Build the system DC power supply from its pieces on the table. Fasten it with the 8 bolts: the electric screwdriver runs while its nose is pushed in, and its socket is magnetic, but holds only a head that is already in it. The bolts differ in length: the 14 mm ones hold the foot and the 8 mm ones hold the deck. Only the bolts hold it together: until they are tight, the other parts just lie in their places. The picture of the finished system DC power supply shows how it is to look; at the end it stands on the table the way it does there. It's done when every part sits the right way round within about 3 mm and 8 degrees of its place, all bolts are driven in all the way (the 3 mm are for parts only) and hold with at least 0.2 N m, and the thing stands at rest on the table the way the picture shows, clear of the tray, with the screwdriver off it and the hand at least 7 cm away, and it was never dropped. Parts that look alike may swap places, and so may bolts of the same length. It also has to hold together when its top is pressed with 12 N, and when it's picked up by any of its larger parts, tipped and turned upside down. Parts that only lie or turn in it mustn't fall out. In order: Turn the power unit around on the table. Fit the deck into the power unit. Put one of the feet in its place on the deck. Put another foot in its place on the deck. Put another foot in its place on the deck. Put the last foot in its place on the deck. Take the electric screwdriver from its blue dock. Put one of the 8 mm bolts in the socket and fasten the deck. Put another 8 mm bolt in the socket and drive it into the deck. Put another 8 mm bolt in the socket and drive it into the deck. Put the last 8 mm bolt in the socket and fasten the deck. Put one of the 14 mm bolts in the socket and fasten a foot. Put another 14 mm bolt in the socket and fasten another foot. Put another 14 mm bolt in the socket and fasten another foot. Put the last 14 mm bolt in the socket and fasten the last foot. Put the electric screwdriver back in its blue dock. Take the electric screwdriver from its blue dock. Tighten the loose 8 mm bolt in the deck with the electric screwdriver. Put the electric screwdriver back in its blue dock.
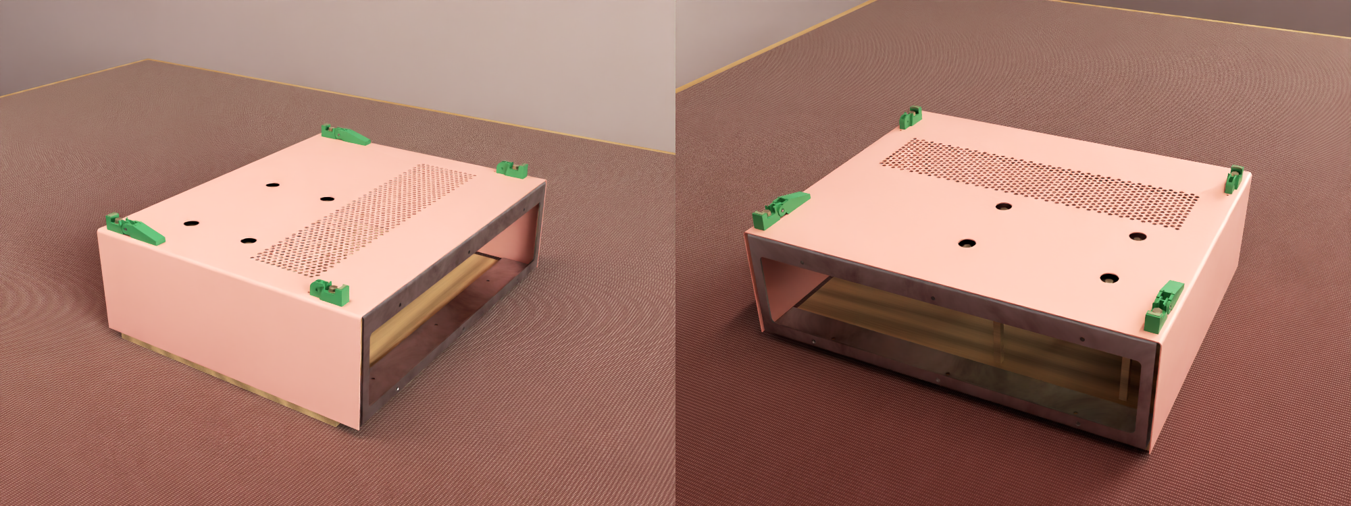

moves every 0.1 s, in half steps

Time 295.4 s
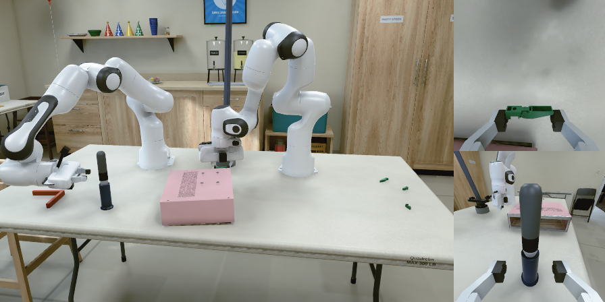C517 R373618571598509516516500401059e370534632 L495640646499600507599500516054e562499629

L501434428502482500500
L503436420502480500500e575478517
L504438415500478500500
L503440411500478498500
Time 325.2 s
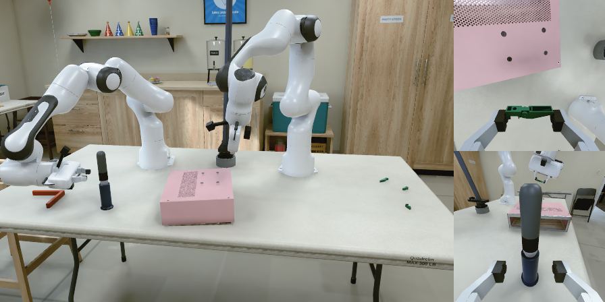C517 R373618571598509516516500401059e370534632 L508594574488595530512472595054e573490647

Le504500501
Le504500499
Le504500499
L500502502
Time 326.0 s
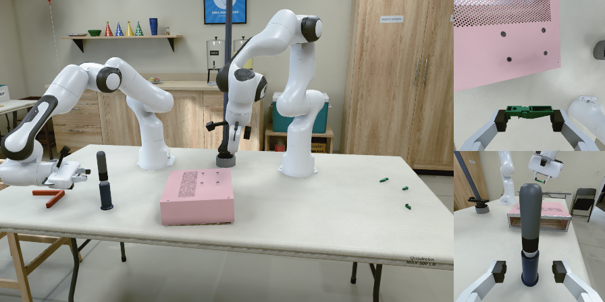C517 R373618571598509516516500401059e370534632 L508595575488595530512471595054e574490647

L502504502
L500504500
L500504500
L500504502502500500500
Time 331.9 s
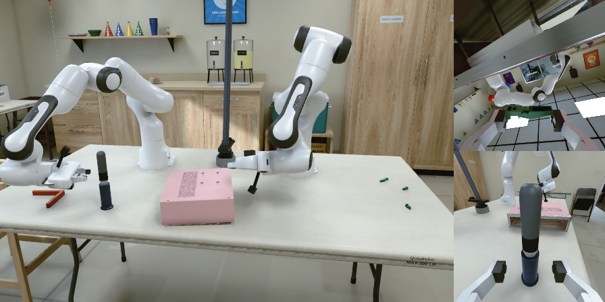C517 R373618571598509516516500401059e370534632 L505612574405515528468463412054e594505613

L499512496527476500500
L500510498527476500500
L502510498527476500500
L500510498525478501500
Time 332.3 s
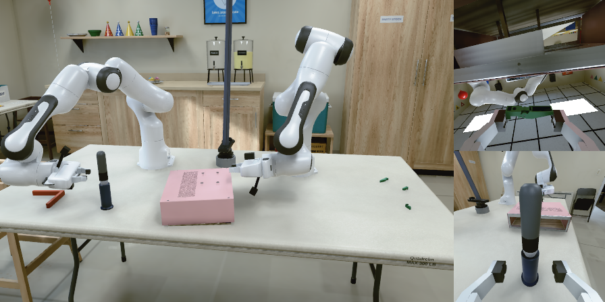C517 R373618571598509516516500401059e370534632 L505615574401510511488485402054e595505612

L498512498523478501500
L493516497519482502500
L487524499513488501500
L484526499
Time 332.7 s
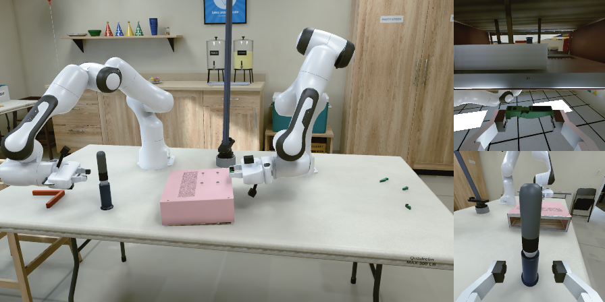C517 R373618571598509516516500401059e370534632 L504618573400508500500498400054e596508609

L484524501
L490516500
hold
hold
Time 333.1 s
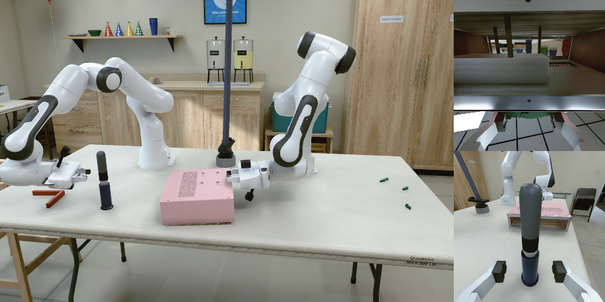C517 R373618571598509516516500401059e370534632 L501622573400508499501499400054e596512606

hold
L500500500
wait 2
L500500500502498500500
hold
L500500500500500500500
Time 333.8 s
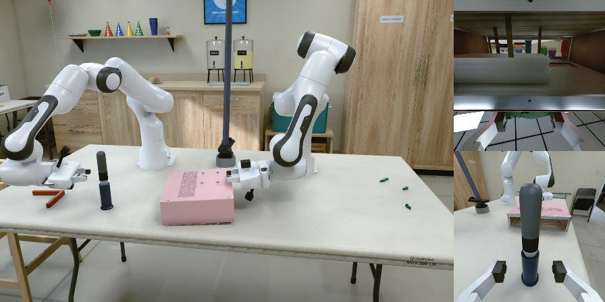C517 R373618571598509516516500401059e370534632 L501622573400509498502500400054e596511606

hold
hold
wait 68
L500504500
L500508500
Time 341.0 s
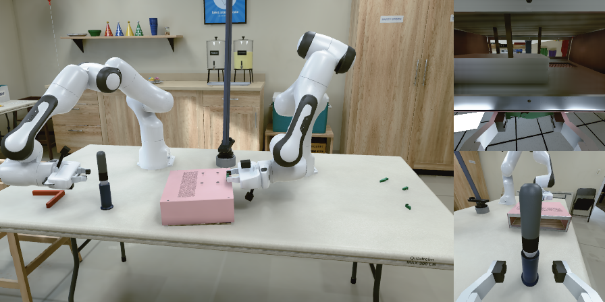C517 R373618571598509516516500401059e370534632 L501622573400509498502500400054e596512605

L498510500
L498510500
hold
L500504500500500500516
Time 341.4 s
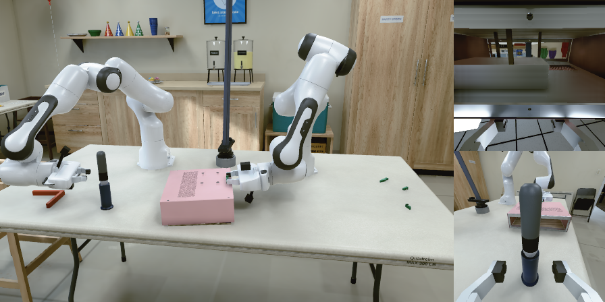C517 R373618571598509516516500401059e370534632 L501624573400509498502500400054e596513604

hold
hold
hold
hold
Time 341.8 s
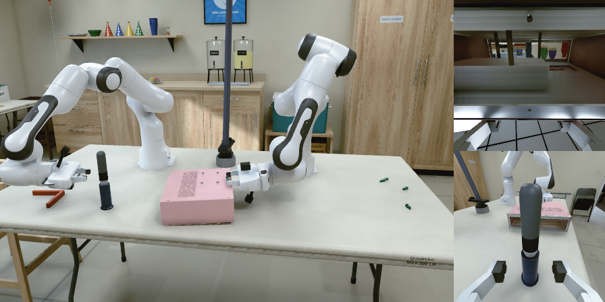C517 R373618571598509516516500401059e370534632 L501624573400508498502500400070e596514604

L502494500
L502484500e504488511
L502472500499504496500
L500466502498510492493
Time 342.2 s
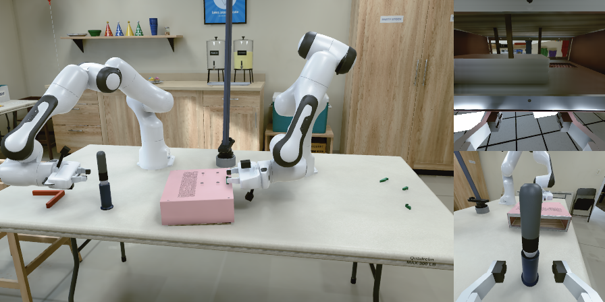C517 R373618571598509516516500401059e370534632 L501621573400510499501500400070e596511606

L500472502496518489500
L498488502495526485493
L498500500494530481500
L498504502493530479496
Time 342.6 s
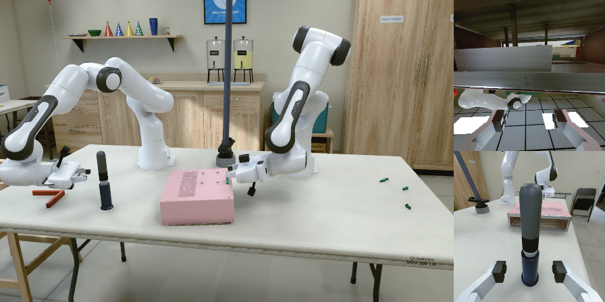C517 R373618571598509516516500401059e370534632 L501618574403521516483497401059e592506612

L498502502491530479500
L500502502489528478495
L500502502489528478500
L498502502489528478495
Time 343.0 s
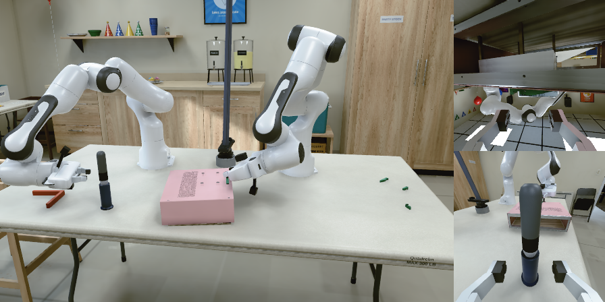C517 R373618571598509516516500401059e370534632 L501618574414537534461495408050e587504614

L500504502489528478500
L500504502488526480496
L500502502486526481500
L500502502485526479495
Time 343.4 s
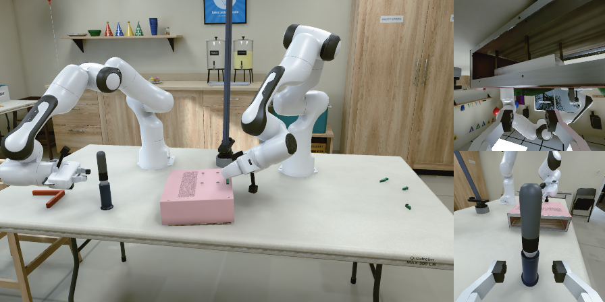C517 R373618571598509516516500401059e370534632 L501619575427551545445495417041e583502616

L500502502483526479500
L498502502483526479496
L500502500481526479500
L500502500480524482496
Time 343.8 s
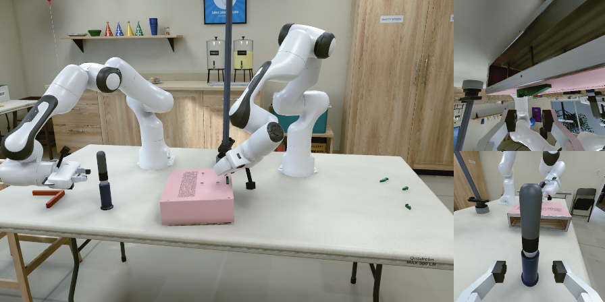C517 R373618571598509516516500401059e370534632 L502620575448569551427495432032e579501618

L500502500480524482500
L500502500480524482497
L502502500478524482500
L502502500476524485500
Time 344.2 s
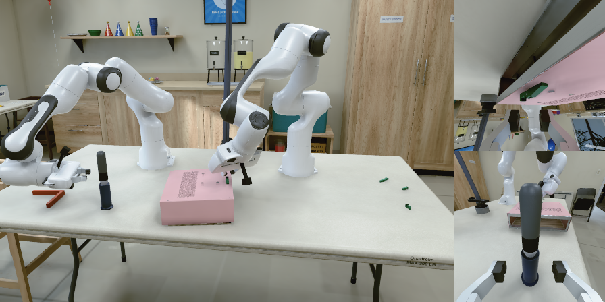C517 R373618571598509516516500401059e370534632 L502620575467582546415496447025e575499621

L500502500476524485500
L500502500476524485500
L500502500475524487500
L500502500475524489503
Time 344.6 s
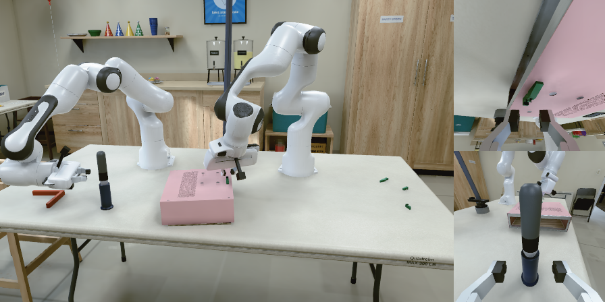C517 R373618571598509516516500401059e370534632 L502621574484592535407497464025e572498625

L500502500475524489500
L502502498473524489500
L502502498472524492497
L500502498472524494500
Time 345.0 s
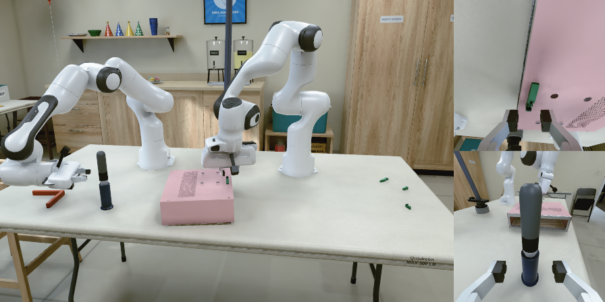C517 R373618571598509516516500401059e370534632 L502621574496598518402499482028e570496629

L498502498474522495500
L500502498479518496500
L500500498483514498500
L500500500487510499500
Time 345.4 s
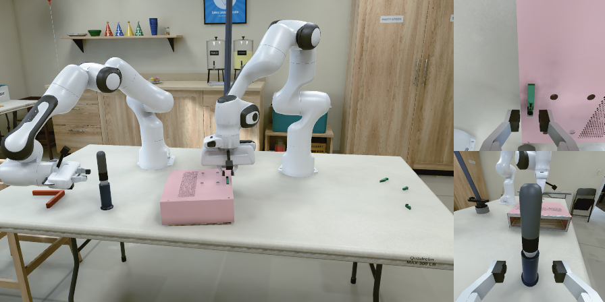C517 R373618571598509516516500401059e370534632 L502621573500600503400500496024e569495632

L500500498494506499500
hold
hold
hold
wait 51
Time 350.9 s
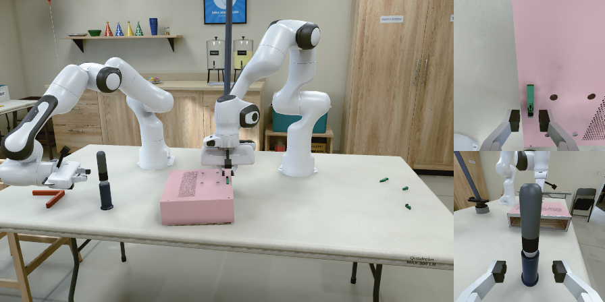C517 R373618571598509516516500401059e370534632 L502621573500600500400500499024e569495633

L498506502
L497514503500498500500
L498520502
L500522502
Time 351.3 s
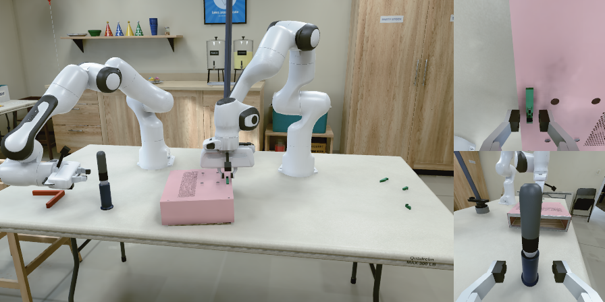C517 R373618571598509516516500401059e370534632 L502624574501600500400501498024e568496631

L500518502
L500512502
L500506500
hold
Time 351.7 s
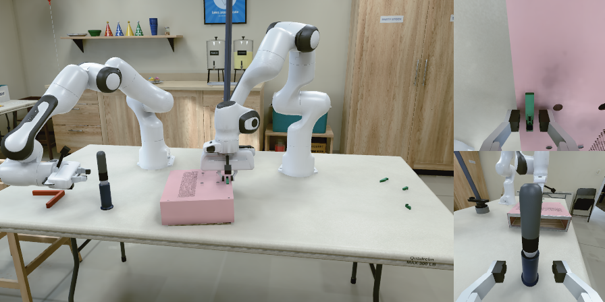C517 R373618571598509516516500401059e370534632 L502627574501600500400501498024e567497629

L500502500
L500500500500500500476
hold
hold
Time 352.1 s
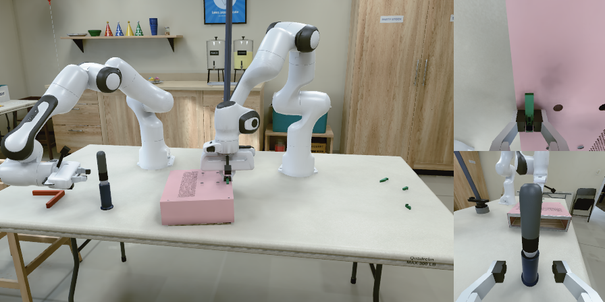C517 R373618571598509516516500401059e370534632 L502627574501600500400501498009e567497629

hold
hold
L500492500
L500482500
L499476506500508500500
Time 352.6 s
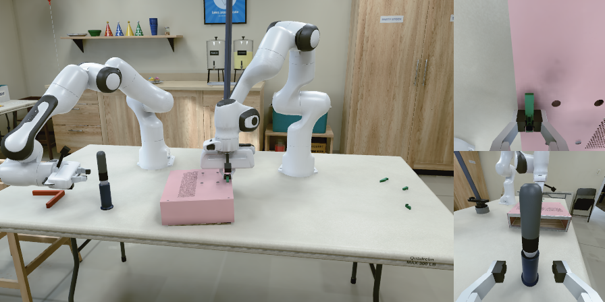C517 R373618571598509516516500401059e370534632 L502624574500600500400500499009e568496630

L497476515500520500500
L494482522500528500500
L495492526500532498500
L494498530500534498500
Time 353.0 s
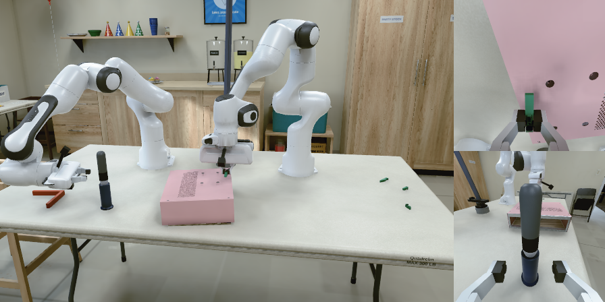C517 R373618571598509516516500401059e370534632 L501621579501600500402501521009e569494635

L494500530500536500500
L496498528500536500500
L495498526502536500500
L493498526502534500500
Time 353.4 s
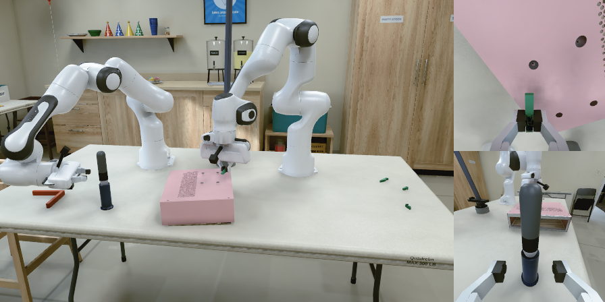C517 R373618571598509516516500401059e370534632 L500621585501600500412501547009e569493638

L496500528500534500500
L496498528500536500500
L496498528500536500500
L496498528500534500500
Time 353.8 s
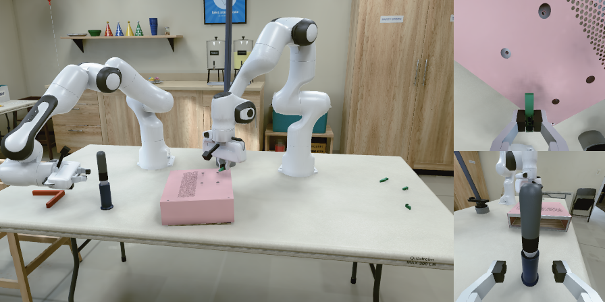C517 R373618571598509516516500401059e370534632 L499621590501600500425501566009e569492641

L494498530502534500500
L496496529502536498500
L496496529500536498500
L496498529500536500500
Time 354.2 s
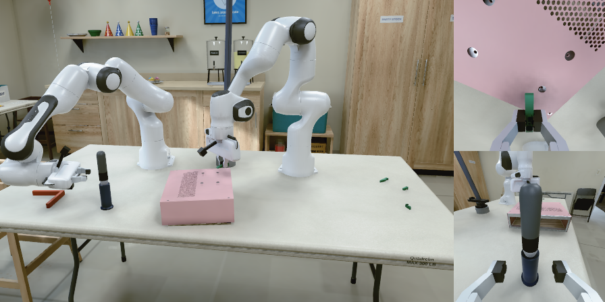C517 R373618571598509516516500401059e370534632 L498620598502600500449501586009e569491645

L496498528500536500500
L494498530500536500500
L495498532502534500500
L497500531502534500500
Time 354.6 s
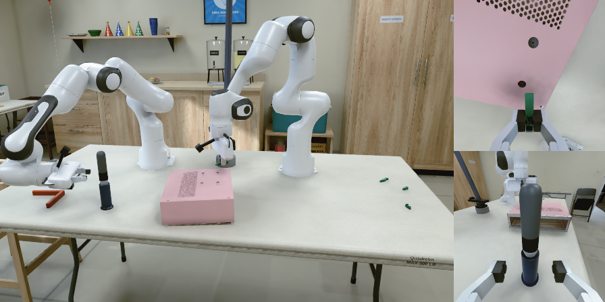C517 R373618571598509516516500401059e370534632 L497620603502600500471501596009e569490649

L497498531500534500500
L498500527500532500500
L498504521500526500500
L501512512502514500500
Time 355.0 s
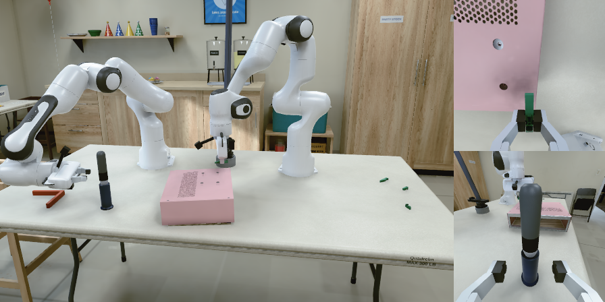C517 R373618571598509516516500401059e370534632 L496620609502600500496500600009e569490652

L499516504500506500500
L498512500500502500500
hold
L500500500
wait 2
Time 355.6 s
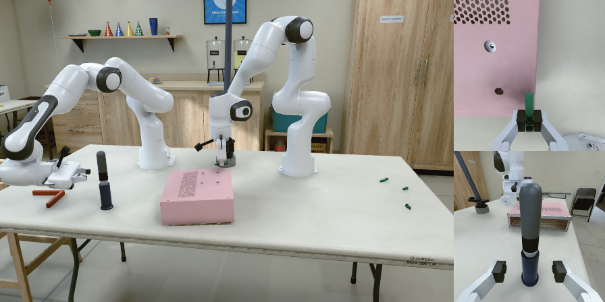C517 R373618571598509516516500401059e370534632 L496622610502600500497500600009e568490650

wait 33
L500506500
L502512500500500502500
L502516500498500502500
L502516500499500504500
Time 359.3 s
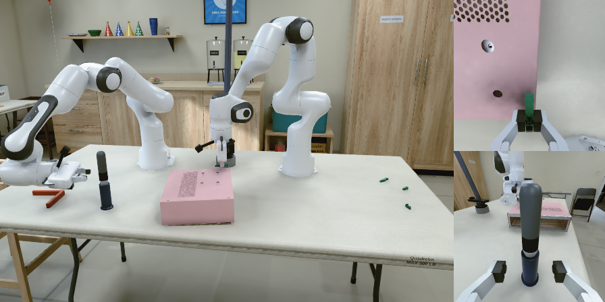C517 R373618571598509516516500401059e370534632 L496624610501600500497500600009e567491647

L502514500
L502510500
L500508502
L498504500500500500515
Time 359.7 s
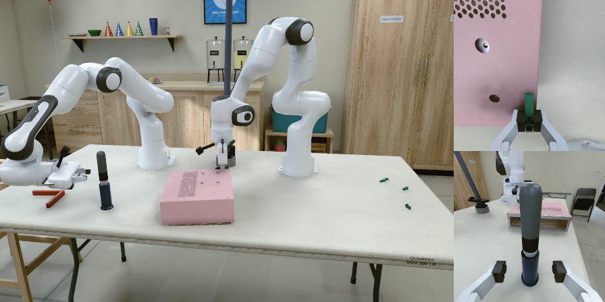C517 R373618571598509516516500401059e370534632 L497627610500600500497500600009e567492644

L500502500500500500511
hold
L500500500
hold
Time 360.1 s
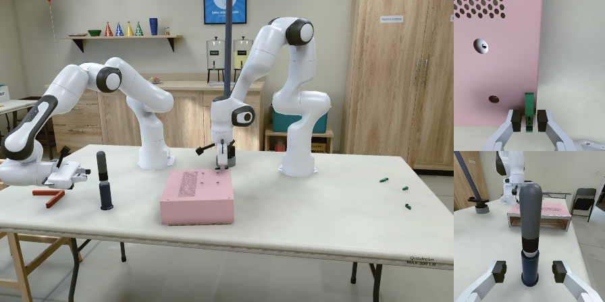C517 R373618571598509516516500401059e370534632 L497627610500600500497500600020e567492644

L500494500
L500486502
L498474500
L500464500
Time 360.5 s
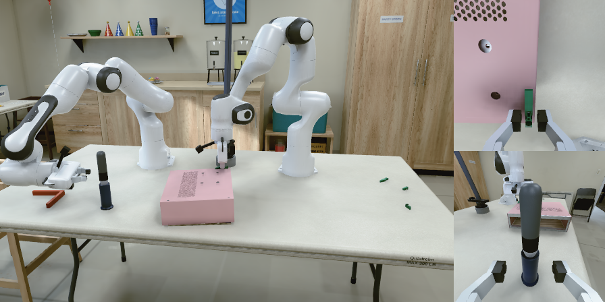C517 R373618571598509516516500401059e370534632 L496624610500600500497500600020e568491648

L500466500
L500478500
L500490500
hold
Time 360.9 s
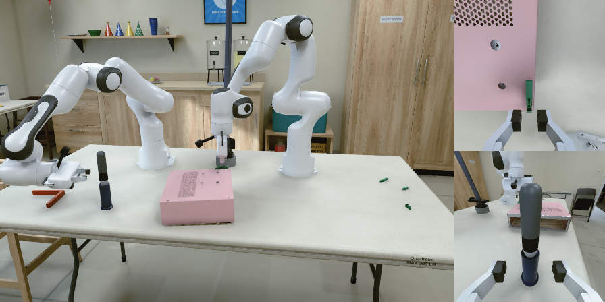C517 R373618571598509516516500401059e370534632 L496619610500600500497500600020e569489655

hold
hold
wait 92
L500506500
L498516500500498502500
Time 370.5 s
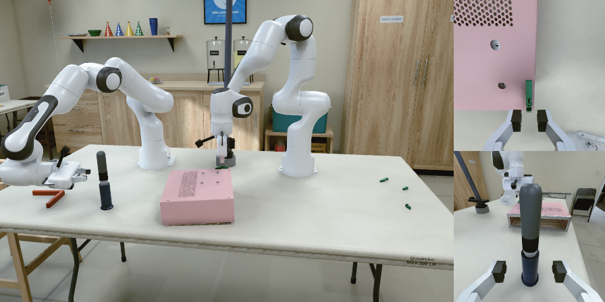C517 R373618571598509516516500401059e370534632 L496619610500600500497500600020e569489655

L496526501
L496532499498498502500
L498526498498500502500
L500518500
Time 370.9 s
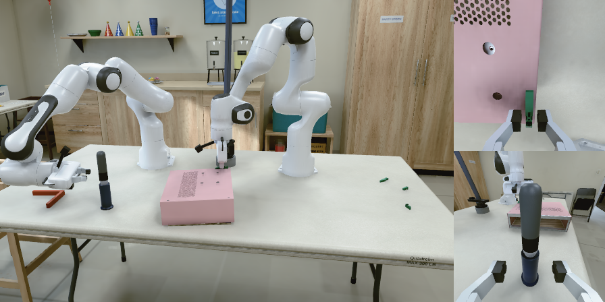C517 R373618571598509516516500401059e370534632 L496625610498600499496501600020e567491646

L500510500
L500508500e502504483
hold
hold
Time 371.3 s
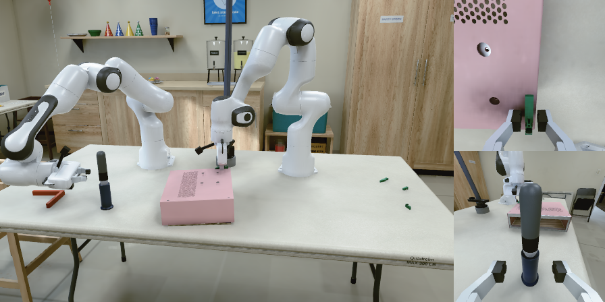C517 R373618571598509516516500401059e370534632 L496627610498600499496501600020e567492643

L500500500
L500500500500500500480
hold
L500500500
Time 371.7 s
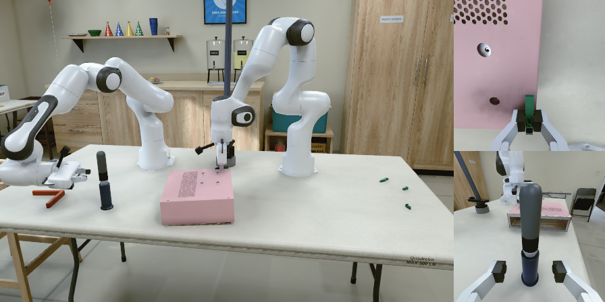C517 R373618571598509516516500401059e370534632 L496627610498600499496501600009e567492643

hold
hold
L502496500
L502488500
L502482500502500498500
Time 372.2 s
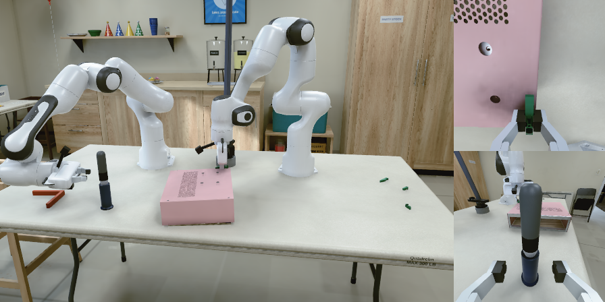C517 R373618571598509516516500401059e370534632 L496626610498600499496501600009e568491645

L504482501502502498500
L502488502500502498500
hold
hold
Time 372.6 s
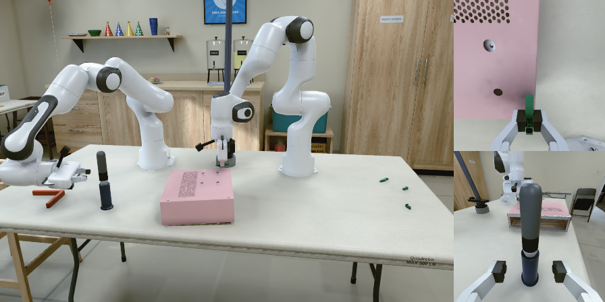C517 R373618571598509516516500401059e370534632 L496623610499600499497501600009e568490649

hold
L500500500
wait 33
L500504500
L500510500500500498500
L500514498
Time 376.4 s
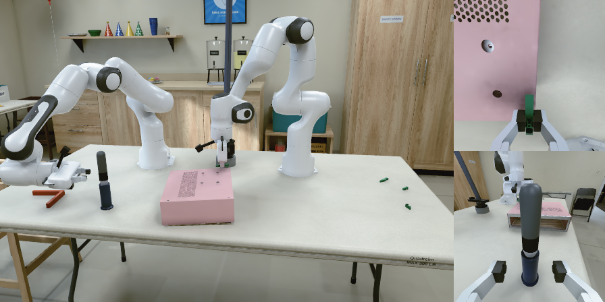C517 R373618571598509516516500401059e370534632 L496625610500600499497501600009e568491647

L502514498500502498500
L502510500
L500508500
L500504500
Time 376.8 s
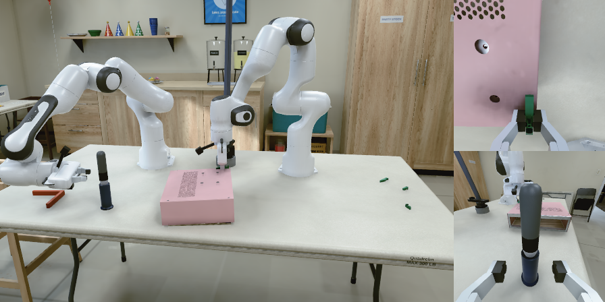C517 R373618571598509516516500401059e370534632 L497627609501600499498501600009e567492644

L500502500500498500514
L500502500500500500511
L500502500500500500500
hold
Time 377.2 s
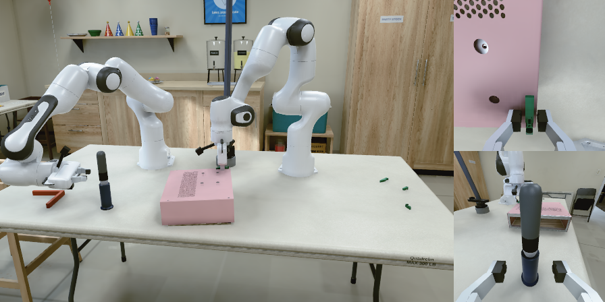C517 R373618571598509516516500401059e370534632 L497627609501600499498501600020e567492643

L500498500
L498492500
L498484500
L500472500
